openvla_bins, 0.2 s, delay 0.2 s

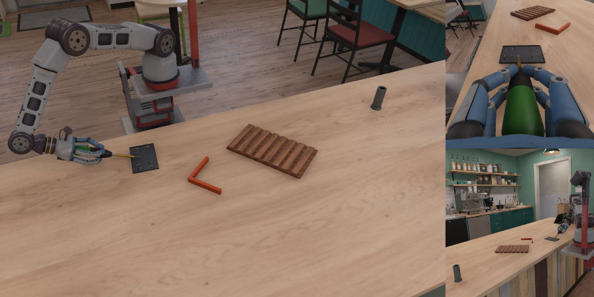R -451 16 1303, 86 16 48, 29 62 -73, 6, tips 20 -10 145, 18 13 146, -18 12 145, -18 -12 145. Base. Camera 928, 0 -75 -66

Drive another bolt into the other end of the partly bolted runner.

131 127 129 127 128 128 0 128 128 128 128 128 128 128 128 128 128 128 128 128 128 128
